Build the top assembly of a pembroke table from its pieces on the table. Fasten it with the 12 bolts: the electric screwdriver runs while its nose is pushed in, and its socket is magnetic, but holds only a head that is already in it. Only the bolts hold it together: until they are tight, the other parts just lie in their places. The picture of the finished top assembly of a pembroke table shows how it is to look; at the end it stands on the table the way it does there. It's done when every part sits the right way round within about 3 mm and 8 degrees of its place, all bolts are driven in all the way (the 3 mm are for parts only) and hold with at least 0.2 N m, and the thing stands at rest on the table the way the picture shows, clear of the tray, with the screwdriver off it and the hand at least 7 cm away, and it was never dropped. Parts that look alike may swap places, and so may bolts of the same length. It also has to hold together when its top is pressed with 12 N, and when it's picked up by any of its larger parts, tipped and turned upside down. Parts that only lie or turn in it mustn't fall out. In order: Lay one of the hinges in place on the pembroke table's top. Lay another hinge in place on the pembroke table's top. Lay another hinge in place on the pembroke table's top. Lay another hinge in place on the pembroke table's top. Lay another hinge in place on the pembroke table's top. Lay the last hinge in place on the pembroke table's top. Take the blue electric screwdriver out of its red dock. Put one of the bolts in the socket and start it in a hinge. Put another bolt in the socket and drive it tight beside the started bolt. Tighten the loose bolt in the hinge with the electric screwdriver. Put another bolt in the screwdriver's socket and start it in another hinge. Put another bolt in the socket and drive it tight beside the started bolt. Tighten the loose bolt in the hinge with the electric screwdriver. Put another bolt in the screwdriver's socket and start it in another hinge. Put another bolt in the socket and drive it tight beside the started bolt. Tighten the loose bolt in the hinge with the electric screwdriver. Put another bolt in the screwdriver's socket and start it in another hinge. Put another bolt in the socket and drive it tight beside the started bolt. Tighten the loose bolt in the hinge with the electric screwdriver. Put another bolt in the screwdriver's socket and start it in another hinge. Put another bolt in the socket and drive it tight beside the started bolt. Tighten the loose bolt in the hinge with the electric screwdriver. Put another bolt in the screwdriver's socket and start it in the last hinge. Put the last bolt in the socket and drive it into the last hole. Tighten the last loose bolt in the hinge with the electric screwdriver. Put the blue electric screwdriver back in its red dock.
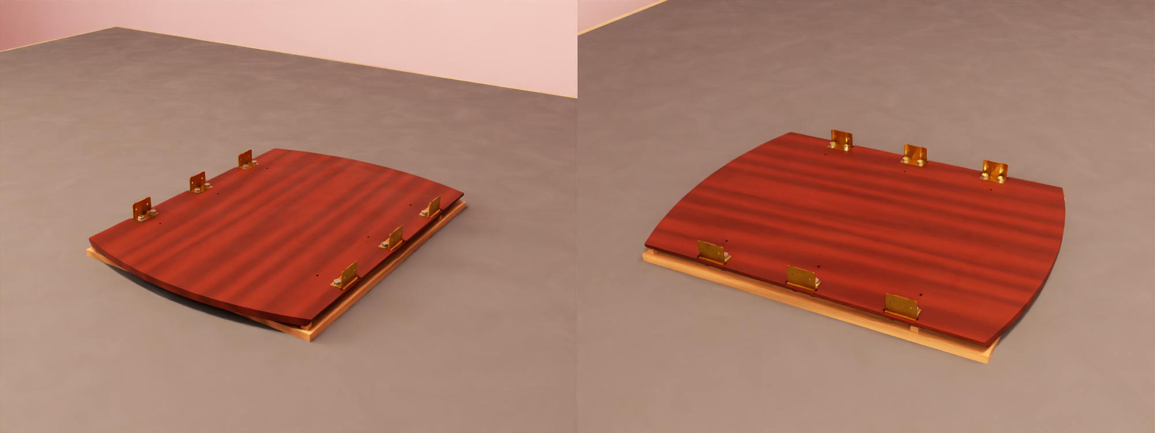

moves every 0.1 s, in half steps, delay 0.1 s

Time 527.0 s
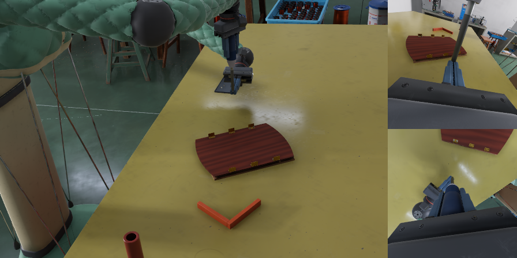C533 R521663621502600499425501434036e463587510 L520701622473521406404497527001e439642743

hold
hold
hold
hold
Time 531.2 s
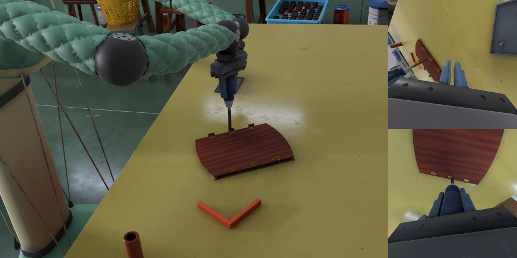C533 R515682581501600501425502434036e449596476 L520704651480577439565557551009e433626758

L498506538512574445500
L499506535513576449500
L498506538514576455500e514488498
L498506538515580456500
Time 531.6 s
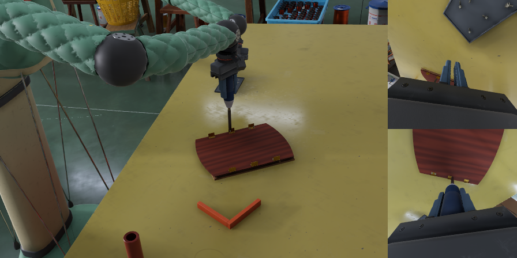C533 R515682581501600501425502434036e449596476 L521707659485588455597521508009e433623760

L499508540516582460500
L498510538517584464500
L498510536519582470500
L498508538519584472500
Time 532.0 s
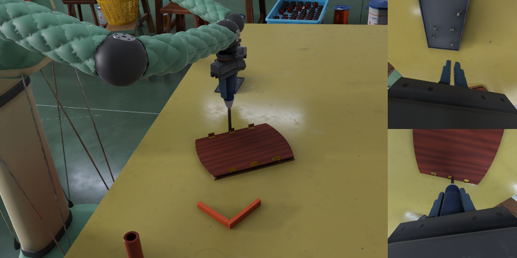C533 R515682581501600501425502434036e449596476 L521709668491596473587495451009e434618762

R498496499502500499500 L498510538520586476500
L498510536520582482500
L498510530519572486500
R498494499 L498506523516556489500
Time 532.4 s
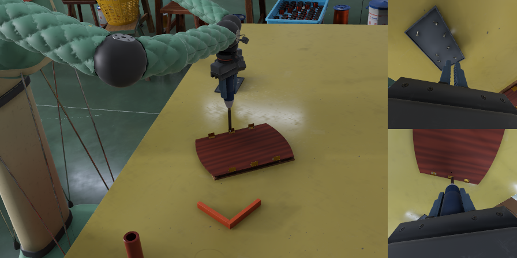C533 R515682581501600502425503434036e448596476 L522712676497600491540493409009e435616763

L498504515510540493500
L496500509505522496500
hold
L498496501502502499500
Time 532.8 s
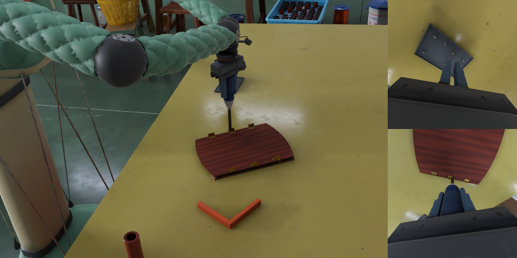C533 R515682581501600502425503434036e448596476 L522714680500600499509499400009e435615763

hold
hold
hold
hold
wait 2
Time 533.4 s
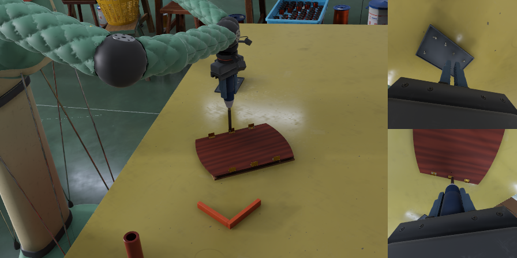C533 R515682581501600502425503434036e448596476 L522714680501600500508500400009e435615763

hold
hold
hold
hold
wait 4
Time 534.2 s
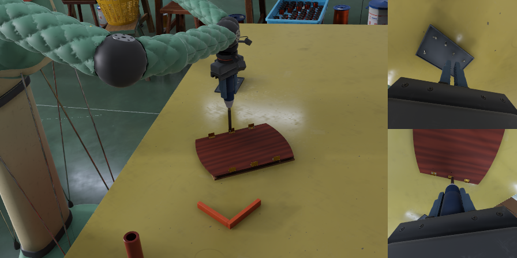C533 R515682581501600502425503434036e448596476 L522714680501600500509500400009e435615763

hold
R498496499
R498500501
R497504503
R496504501 L498496499
R496502499
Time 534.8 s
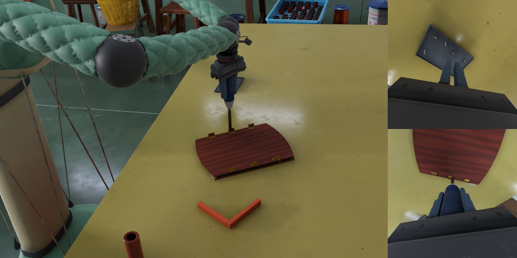C533 R515683581501600502425503434035e449597476 L522714680501600500509500400009e435615763

hold
R498498501
R498498499
hold
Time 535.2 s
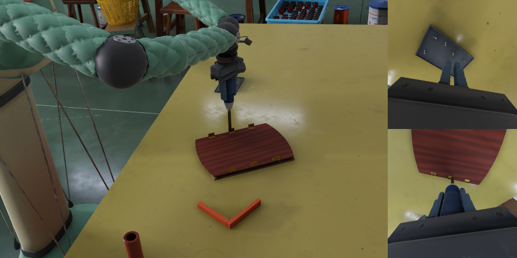C533 R515684581502600502425503434035e449597476 L522714680501600500509500400009e435615763

R496498499
R498498499
R498500499
hold
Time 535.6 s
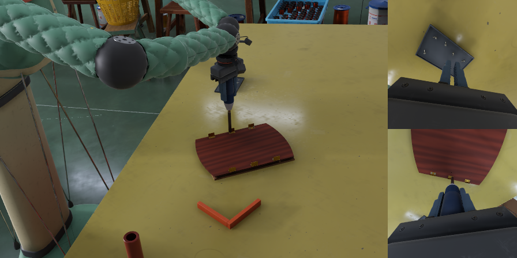C533 R515685581502600502425503434035e448598476 L522714680501600500509500400009e435615763

R498498499
R498498499
R498494499
hold
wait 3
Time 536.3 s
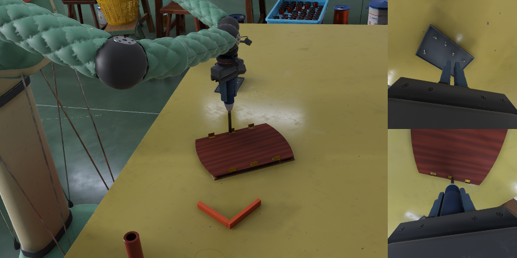C533 R515685581501600502425502434035e448598476 L522714680501600500509500400009e435615763

hold
hold
hold
hold
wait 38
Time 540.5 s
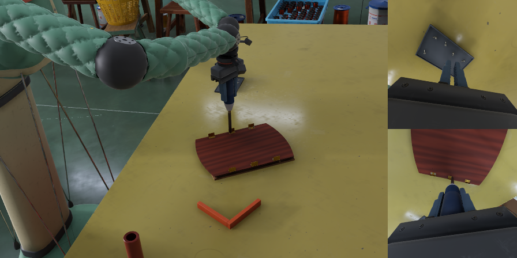C533 R515685581501600502425503434035e448598476 L522714680501600500509500400009e435615763

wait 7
R496498499
R496502499
R496506499
R498512499
